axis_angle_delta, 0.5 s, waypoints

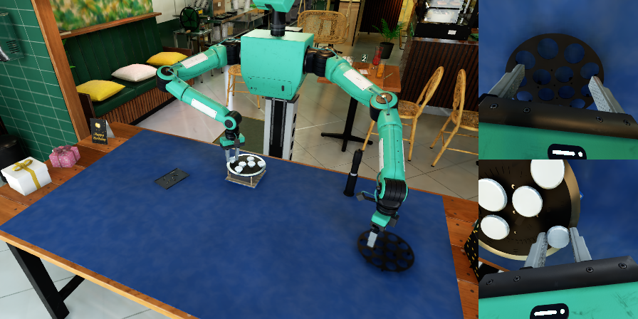R 454 -69 90, 0 -2 -100, 74 -67 2, 36. L 673 617 65, 0 0 -100, -95 32 0, 101. Base. Camera 1598 478 915, -76 -34 -55, -40 91 0

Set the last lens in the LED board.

right position: 0.0 0.0 -0.1; rotation: 0.33 0.52 0.79 0.1; gripper: 5.1
left position: 0.0 0.0 0.0; rotation: 0.99 0.15 0.00 0.1
base: 0.0 0.0 0.0
